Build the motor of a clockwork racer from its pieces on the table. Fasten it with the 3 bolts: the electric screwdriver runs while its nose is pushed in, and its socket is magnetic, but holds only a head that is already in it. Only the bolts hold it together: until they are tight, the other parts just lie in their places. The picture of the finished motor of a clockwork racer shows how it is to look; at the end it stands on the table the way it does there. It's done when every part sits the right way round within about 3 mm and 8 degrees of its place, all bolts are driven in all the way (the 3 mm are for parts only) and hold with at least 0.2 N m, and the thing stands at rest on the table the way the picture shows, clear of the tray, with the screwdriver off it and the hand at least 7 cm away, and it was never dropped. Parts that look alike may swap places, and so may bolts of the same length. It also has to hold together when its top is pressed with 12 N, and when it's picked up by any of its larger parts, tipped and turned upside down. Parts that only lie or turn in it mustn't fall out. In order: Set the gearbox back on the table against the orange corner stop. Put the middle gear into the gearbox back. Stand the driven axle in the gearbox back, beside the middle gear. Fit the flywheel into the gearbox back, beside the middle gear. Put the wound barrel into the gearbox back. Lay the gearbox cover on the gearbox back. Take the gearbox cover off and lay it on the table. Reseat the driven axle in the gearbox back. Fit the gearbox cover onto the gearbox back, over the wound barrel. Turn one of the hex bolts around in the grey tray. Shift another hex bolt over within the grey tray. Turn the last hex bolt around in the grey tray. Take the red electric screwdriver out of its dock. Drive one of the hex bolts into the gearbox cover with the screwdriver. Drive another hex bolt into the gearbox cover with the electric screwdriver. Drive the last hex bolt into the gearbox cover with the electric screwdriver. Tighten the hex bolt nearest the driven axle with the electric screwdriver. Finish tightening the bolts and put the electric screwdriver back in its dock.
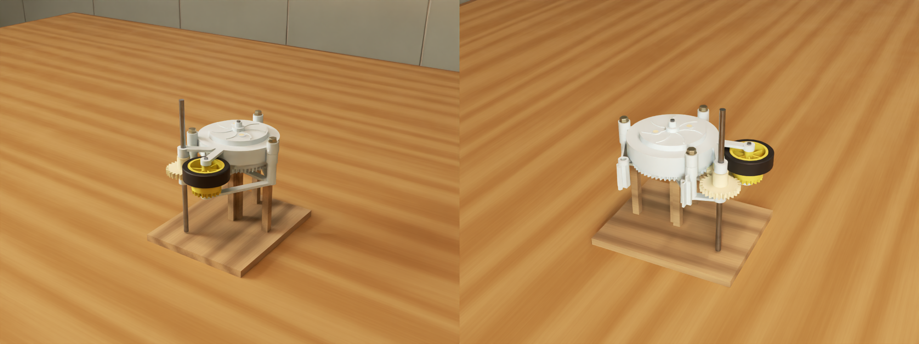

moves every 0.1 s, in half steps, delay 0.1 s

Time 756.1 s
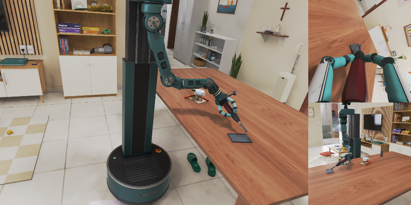C526 R630635505537538415428454448025t500477649i517510649m482510649e530599539

R500502500i473480479m526478479e502560500
Ri473480479m526478479e504538500
Ri473480479m526478479
Ri473480479m526478479
Ri473480479m526478479
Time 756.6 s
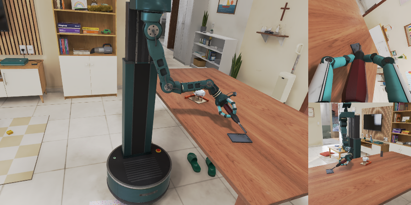C526 R630636505536538415428453448025t500477649i517510649m482510649e530609540

Ri473480479m526478479
R500506500i473480479m526478479
R500514500i473480479m526478479
R500516500i473480479m526478479
R498514502i473480479m526478479
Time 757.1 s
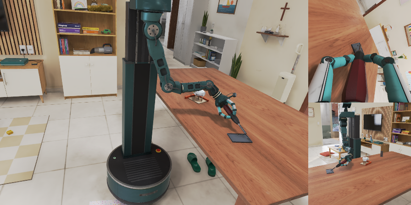C526 R630638505536538415428453448025t500477649i517510649m482510649e530609540

R498506502i473480479m526478479
Ri473480479m526478480
Ri474480479m526478480
Ri474480479m526478479
Ri474480479m526478479
Ri474480479m526478479
Ri474480479m526478479
Ri474480479m526478479
Ri474480479m526478479
Ri474480479m526478479
Ri474480479m526478479
Ri474480479m526478479
Ri474480479m526478479
Rt500529482i474480479m526478479
Ri474480479m526478479
Ri474480479m526478479
Ri474480479m526478479
Ri474480479m526478479
Ri474480479m526478479
Ri474480479m525478479
Ri474480479m525478479
Ri474480479m525478479
Ri474480479m525478479
Ri474480479m525478479
Rt500530482i474480480m525478480
Ri474480480m525478480
Ri474480480m525478480
Rt500529483i474480480m525477480
Ri474480480m525477480
Rt500529482i474480479m525477479
Rt500530482i474480480m525477480
Ri474480480m525477480
Ri475480480m525477480
Rt500529483i475480480m525477480
Ri475480480m525477480
Rt500530482i475480480m525477480
Ri475480480m525477480
Ri475480480m525477480
R500498498502500500500i475480480m525477480
